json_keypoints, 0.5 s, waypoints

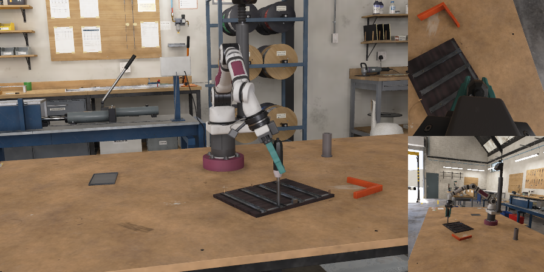R 538 50 125, 12 41 -91, 96 -28 0, 27. Camera 1698 -378 447, -97 17 -18, 18 98 -3
{"arm": {"points": [523.5, 1.5, 233.9, 515.1, 57.0, 125.2, 560.2, 43.8, 125.2]}}

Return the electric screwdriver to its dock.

{"arm": {"points": [523.1, 2.0, 237.7, 527.6, 53.6, 128.9, 547.3, 47.9, 129.0]}}
